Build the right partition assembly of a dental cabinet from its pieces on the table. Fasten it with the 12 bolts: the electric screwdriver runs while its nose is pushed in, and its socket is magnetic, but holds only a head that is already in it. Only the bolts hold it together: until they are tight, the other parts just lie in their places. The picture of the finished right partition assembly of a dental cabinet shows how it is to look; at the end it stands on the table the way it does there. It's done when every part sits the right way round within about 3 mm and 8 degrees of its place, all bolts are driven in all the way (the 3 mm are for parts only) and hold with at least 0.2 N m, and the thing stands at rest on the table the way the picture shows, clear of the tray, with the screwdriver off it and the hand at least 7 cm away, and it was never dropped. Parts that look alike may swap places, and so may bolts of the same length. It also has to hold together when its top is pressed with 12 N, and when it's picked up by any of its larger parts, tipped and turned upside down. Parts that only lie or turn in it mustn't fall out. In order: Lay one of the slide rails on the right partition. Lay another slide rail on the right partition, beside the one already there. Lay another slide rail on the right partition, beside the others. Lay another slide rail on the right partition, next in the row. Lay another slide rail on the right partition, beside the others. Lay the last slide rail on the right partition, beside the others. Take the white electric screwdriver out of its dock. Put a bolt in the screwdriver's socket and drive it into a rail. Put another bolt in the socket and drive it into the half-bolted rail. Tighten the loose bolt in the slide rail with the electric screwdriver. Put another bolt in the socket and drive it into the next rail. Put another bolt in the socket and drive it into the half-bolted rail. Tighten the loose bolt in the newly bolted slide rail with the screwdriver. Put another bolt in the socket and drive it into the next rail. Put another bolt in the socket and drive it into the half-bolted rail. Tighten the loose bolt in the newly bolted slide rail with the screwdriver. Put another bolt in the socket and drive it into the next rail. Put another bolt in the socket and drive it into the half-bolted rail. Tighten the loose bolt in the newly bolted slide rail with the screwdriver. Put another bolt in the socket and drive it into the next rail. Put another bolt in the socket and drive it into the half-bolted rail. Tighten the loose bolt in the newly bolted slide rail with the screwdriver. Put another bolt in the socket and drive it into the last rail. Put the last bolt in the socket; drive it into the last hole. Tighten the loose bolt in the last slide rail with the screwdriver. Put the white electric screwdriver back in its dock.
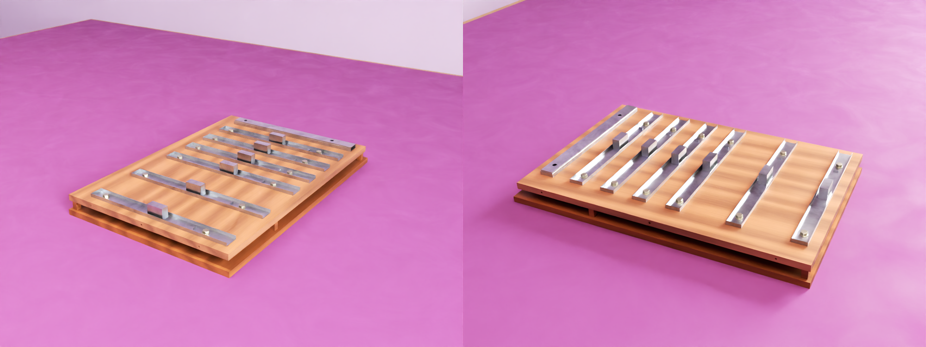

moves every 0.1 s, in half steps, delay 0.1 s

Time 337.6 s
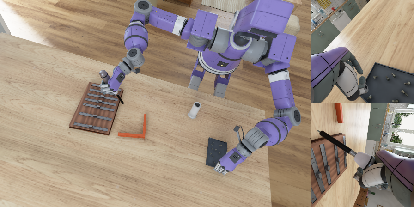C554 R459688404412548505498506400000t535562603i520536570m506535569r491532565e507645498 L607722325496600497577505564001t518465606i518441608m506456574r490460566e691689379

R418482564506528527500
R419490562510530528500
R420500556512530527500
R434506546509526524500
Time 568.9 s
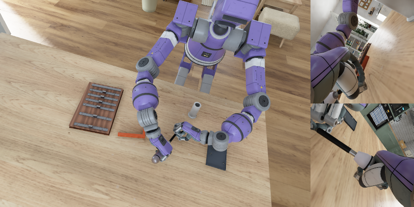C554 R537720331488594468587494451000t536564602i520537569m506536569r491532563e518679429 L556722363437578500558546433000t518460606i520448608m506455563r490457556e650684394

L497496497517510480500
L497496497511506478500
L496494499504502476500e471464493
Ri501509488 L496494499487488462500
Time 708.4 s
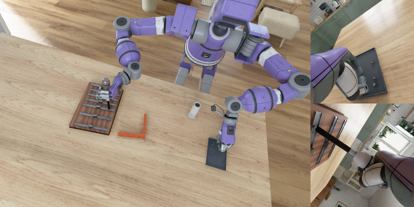C554 R457687392401506487513505401000t535564602i520538568m505536568r491533562e482669493 L611722352501600495493505600001t518465606i518441608m506457574r490460566e680650393

L492494493500456500500
Rm500507491 L492496493500450500500e444500484
L492500493500450500500
L492500493501450498500
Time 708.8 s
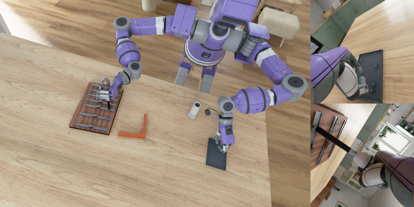C554 R457687392401506487513505401000t535564602i520537568m505536568r491533562e482669493 L610721351502600495463505593001t518465606i518441608m506457574r490460566e669651390

L492500493501450498500
Rr499509492 L492502493500450500500e444510492
Rm501507492 L492504491498450499500
L494504494498454499500
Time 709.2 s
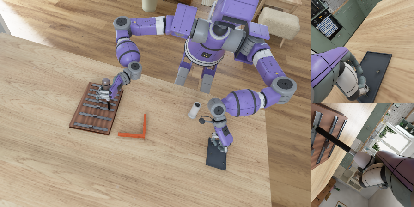C554 R457687392401506487513505401000t535564602i520537568m505536568r491533562e482669493 L608721349504600497432505573001t518465606i518441608m506457574r490460566e657653388

L495504496500462500500
L496504494500472500500
Ri501509489 L497504497500484500500
L498502499500492500500
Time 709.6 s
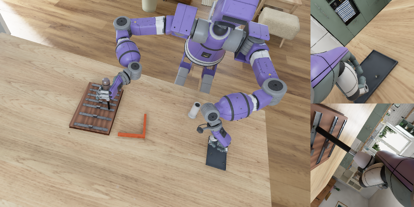C554 R457687392401506487513505401000t535564602i520537568m506536568r491533562e482669493 L607722348505600498415505553001t518465606i518441608m506457574r490460566e651656388

Rm500507492 L500500500
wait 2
Rm499507492
hold
Ri500508489
Rr499509493
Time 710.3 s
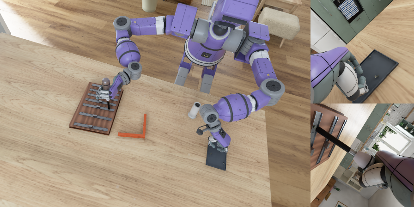C554 R457687392401506487513505401000t535564602i519538568m505536568r491533562e482669493 L607722348505600498414505551001t518465606i518441608m506457574r490460566e651656388

hold
hold
hold
Ri501508489
hold
Rm501507491
hold
hold
Ri502508489
hold
hold
Rm500507491r499508492
hold
hold
hold
hold
Ri501508489
hold
hold
Rm499507491
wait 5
Ri500509489
Rm500507492r499509493
hold
hold
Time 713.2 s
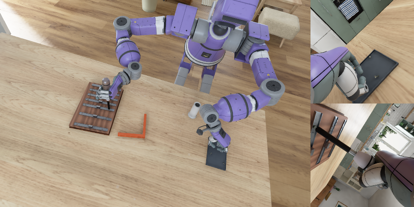C554 R457687392401506487513505401000t535564602i519538568m505536568r490533562e482669493 L607722348505600498414505551001t518465606i518441608m506457574r490460566e651656388

hold
Ri501508488m501507491 Li500501500
L491502495500508500500t500496500i501505500
Rr500509492 L480508489500518500500
Ri502508489 L475512486500524500500i501505500
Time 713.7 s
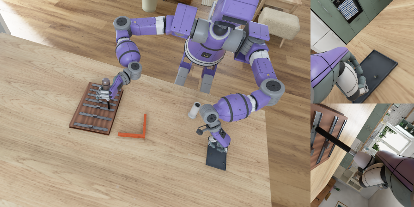C554 R457687392401506487513505401000t535564602i520538568m506536568r490533562e482669493 L605723348504600498417505555000t518463606i519444608m506457574r490460566e650657388

L473516485500526500500i500504499
L482516490500518500500t500497500i500503500
L493514496e494500500
L501510498t499496500
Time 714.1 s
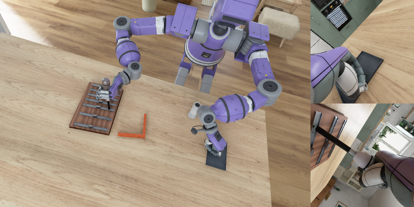C554 R457687392401506487513505401000t535564602i520538568m506536568r491533562e482669493 L601726345504600498426505567000t518460606i519448608m506457574r490460566e648658388

L503504499t500499499i501503498m500500499r500500499
Rm500507491 L506502496t500497498i501505497m500500497r500500497
L509502492
Rm499507491 L511502491m500500497r500500497
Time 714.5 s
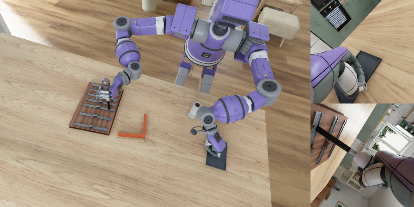C554 R457687392401506487513505401000t535564602i520538568m506536568r491533562e482669493 L602727344504600497426505567000t517460606i519449608m506457572r490460564e648658388

L511500491m500500497r500500497
Ri501508489 L512500489m500500497
Rr499509492 L512500489m500500497r500499498
L511500491m500500497r500499498
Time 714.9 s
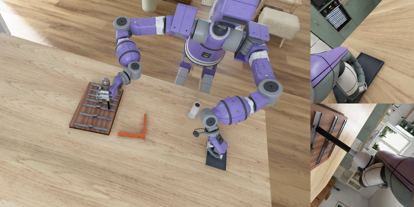C554 R457687392401506487513505401000t535564602i520538568m505536568r491533562e482669493 L604727342504600497425505567000t517460606i519449608m506457569r490460561e650658388

L509500492m500499498
L506496494r500499499
L505492497r500499499
L507488504t500498499i500502499m500500501r500499500
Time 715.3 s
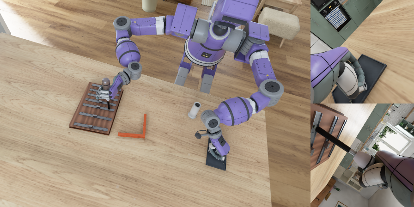C554 R457687392401506487513505401000t535564602i520538568m505536568r491533562e482669493 L606726340504600497426505567000t517460606i519449608m506456567r490459559e651657388

Ri500508488 L513484513t500501500i499497500m500501503r500501503
L518482516t500504500i499493500m500500503r500502506
Rm500507492 L521484520t500505500i499493500r500501506
L516492516m500500502
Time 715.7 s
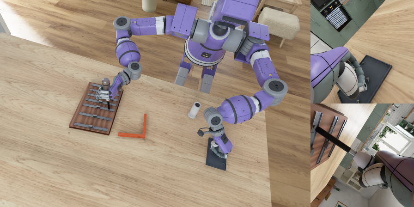C554 R457687392401506487513505401000t535564602i520537568m505536568r491533562e482669493 L609723343504600497426505567000t517462606i519445608m507456569r490460563e656655388

Lm500500502
Lm500500502
Ri501508489m501507492 Lm500500502
Lm500500502
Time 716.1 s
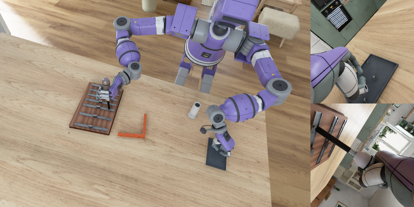C554 R457687392401506487513505401000t535564602i520538568m505536568r491533562e482669493 L610723344504600497426505567001t517465606i518441608m507456572r490459566e657655388

Lm500500502
Lm500500502
hold
L500498500
Ri502508489r499509493
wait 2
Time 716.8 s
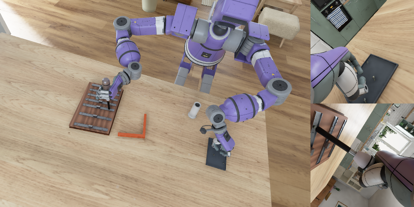C554 R457687392401506487513505401000t535564602i520537568m505536568r491533562e482669493 L610722344504600497426505567001t517465606i518441608m507456574r490459566e657655388

Rm499507491
hold
hold
hold
hold
Ri501509489
hold
hold
hold
hold
Rm500507491r499508492
hold
hold
hold
Ri501508489
Rm501507492
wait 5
Rm500507491
hold
hold
L500500500500504500500
L500498500500506500500
Rm499507492r499509493 L501496498500514500500e510488501
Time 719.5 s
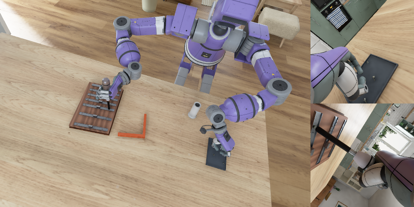C554 R457687392401506487513505401000t535564602i520538568m506536568r491533562e482669493 L610722344504600497427505568001t517465606i518441608m507456574r490459566e658655388

L499494496500526500500
L498492493500538500500
L497492491500546500500
L499492489500550500500
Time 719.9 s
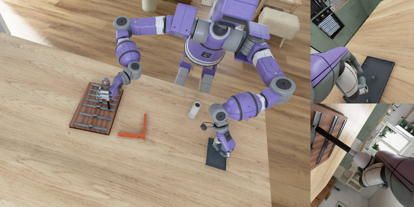C554 R457687392401506487513505401000t535564602i520538568m505536568r490533562e482669493 L610721343504600496443505582001t517465606i518441608m507456574r490459566e663652389

Rr500509492 L499494489499552502500e546486509
Rm500507491 L499498491499552502500
L499498491500552500500
L497498489500552500500
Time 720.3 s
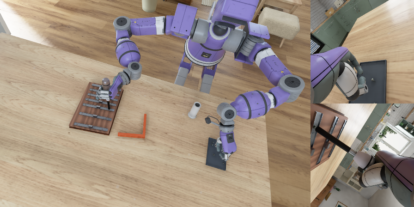C554 R457687392401506487513505401000t535564602i520538568m505536568r491533562e482669493 L609720341502600495478505597001t517465606i518441608m507456574r490459566e673650391

L497500489499552502500e540494513
L499500489499554502500
L499500491499552502500
Ri500508488 L499500489500552500500
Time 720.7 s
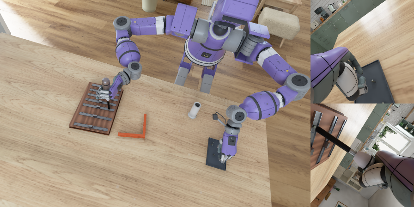C554 R457687392401506487513505401000t535564602i520538568m505536568r491533562e482669493 L608720338500600495518505598001t517465606i518441608m507456574r490459566e681650394

Rm501507491 L499500489502552501500
L499502489502552501500e515492507
Rr499509492 L499504489499552502500
L497506491499546502500
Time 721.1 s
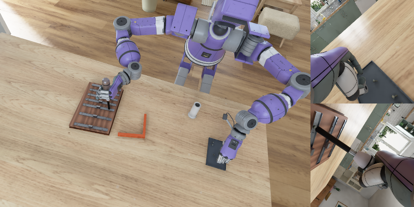C554 R457687392401506487513505401000t535564602i519538568m506536568r491533562e482669493 L608720336498600496554505584001t517465606i518441608m507456574r490459566e684649395

Ri501508489 L499508491500540500500
L500506494500530500500
L499504496500518500500
Rm500507492 L499502497499508502500
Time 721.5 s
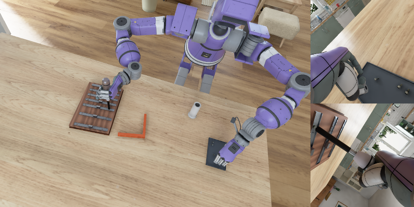C554 R457687392401506487513505401000t535564602i520538568m506536568r491533562e482669493 L608722335496600497574505568001t517465606i518441608m507456574r490459566e683650395

hold
hold
hold
hold
hold
Ri502508489m499507491
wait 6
Rm500507492
Ri501509489r499509493
hold
hold
hold
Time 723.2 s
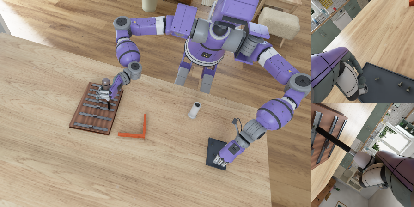C554 R457687392401506487513505401000t535564602i520538568m505536568r491533562e482669493 L607722334496600497575506566001t517465606i518441608m507456574r490459566e684651395

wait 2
Rm501507491
L499502504500502500500
L497504508501504498500
L497506509501504498500
L497506509500504500500
Rm500507491 L499506510499504502500
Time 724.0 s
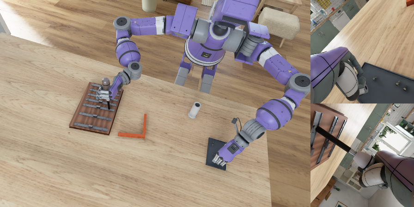C554 R457687392401506487513505401000t535564602i520538568m506536568r491533562e482669493 L607723336496600497577505564001t517465606i518441608m507456574r490459566e684651395

Rr499508492 L499504508500504500500
L499504510500504500500e498494499
L497504509500504500500
L495504509500504500500
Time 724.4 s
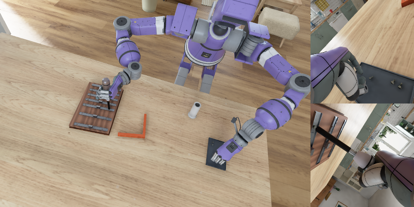C554 R457687392401506487513505401000t535564602i520538568m506536568r491533562e482669493 L606724338496600497578505562001t517465606i518441608m507456574r490459566e684651395

L497508509500504500500
Ri501508488m499507491 L497506509500504500500
L497506509500504500500
L497506509
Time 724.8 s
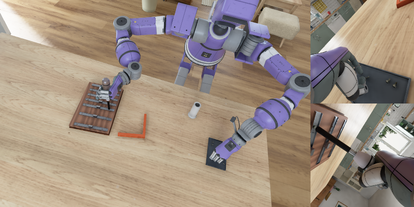C554 R457687392401506487513505401000t535564602i520537568m505536568r491533562e482669493 L606725340496600497580505559001t517465606i518441608m507456574r490459566e684651395

L497506509500504500500
L497506508
L499504504
L501504503
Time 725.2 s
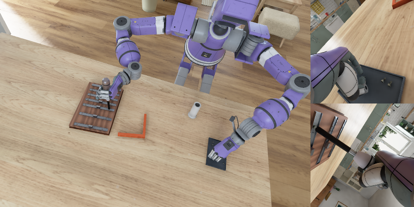C554 R457687392401506487513505401000t535564602i520537568m505536568r490533562e482669493 L605727341496600497582505558001t517465606i518441608m507456574r490459566e684652395

L499504502
Rm500507492r499509493 L500504500
L500504500
Ri501509489 L502504501
